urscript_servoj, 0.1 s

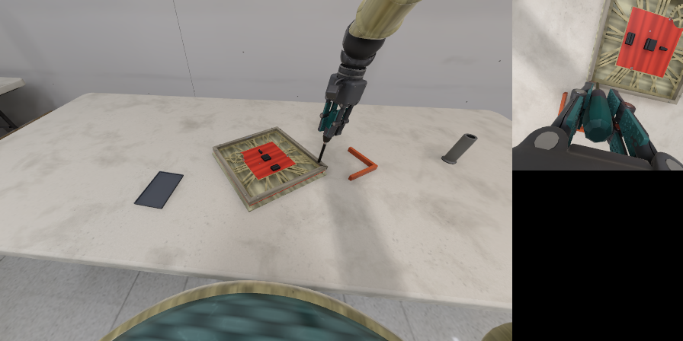R joints 161 -8 -1 109 13 -55 50, 666 -165 942, -3 5 -100, 83 55 0, 27. Torso joints 407. Base. Head 6 44. Camera 131 9 1259, 71 8 -70, 11 -99 0
servoj([2.8185, -0.1355, -0.0197, 1.8964, 0.2300, -0.9655, 0.8731])
rq_move(193)
set_torso([0.407])
set_base([0.000, 0.000, 0.0000])
set_head([0.1090, 0.7754])

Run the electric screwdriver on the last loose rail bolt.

servoj([2.8120, -0.1362, -0.0201, 1.8965, 0.2287, -0.9683, 0.8733])
rq_move(252)
set_base([0.000, 0.000, 0.0001])
